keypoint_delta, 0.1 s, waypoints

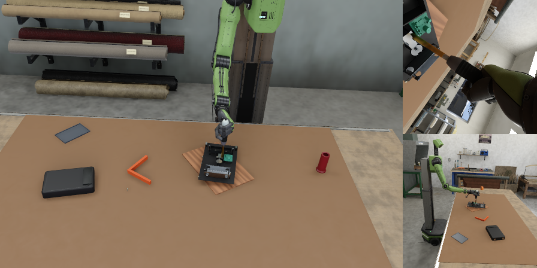R 108 985 1299, -60 8 -80, 80 3 -60, 0, tips 35 64 103, 20 38 68, 6 37 67, -10 35 61. Base. Camera 1953, 3 60 80, 100 -4 0

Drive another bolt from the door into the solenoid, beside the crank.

R499502500500503500500503500t499501500i501507491m500509491r499510493 B500500499
